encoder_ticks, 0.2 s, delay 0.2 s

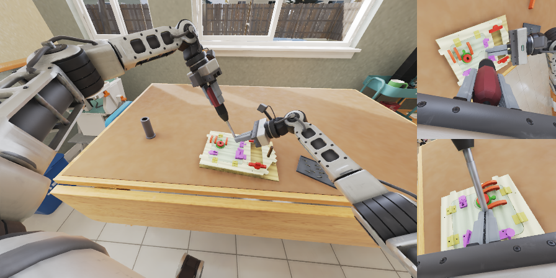R joints 58 9 -49 55 -89 69 -64, 561 56 76, 0 81 -59, 100 -1 -1, 1. L joints 99 36 -91 64 -59 83 4, 561 155 229, 0 -49 -87, -42 -79 45, 34. Torso joints 338. Base. Head 20 42. Camera 119 28 458, 70 25 -67, 34 -94 0
2705,2146,1491,2671,1041,2828,1315,1,3178,2452,1013,2781,1372,2988,2098,34,338,0,0,2048,2271,2525

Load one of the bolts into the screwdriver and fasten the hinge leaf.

2705,2144,1494,2670,1045,2828,1315,0,3179,2455,1015,2780,1374,2991,2095,0,338,0,0,2048,2271,2525
